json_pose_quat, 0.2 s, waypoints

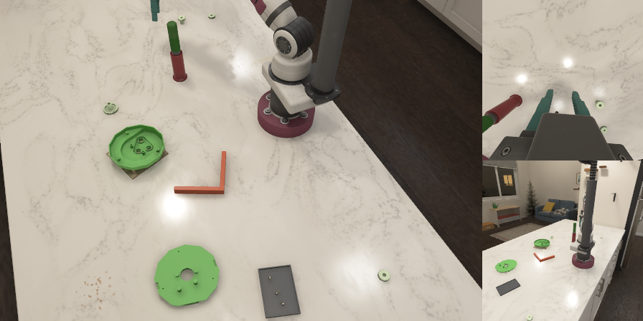R 246 -487 130, 10 -2 -99, -41 -91 -2, 38. Camera 464 763 943, -23 -56 -80, -92 39 -1
{"arm": {"position": [0.246, -0.487, 0.130], "rotation": [0.001, -0.977, 0.209, -0.052], "gripper": 0.038}}

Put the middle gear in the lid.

{"arm": {"position": [0.213, -0.520, 0.112], "rotation": [-0.010, -0.972, 0.225, -0.059]}}
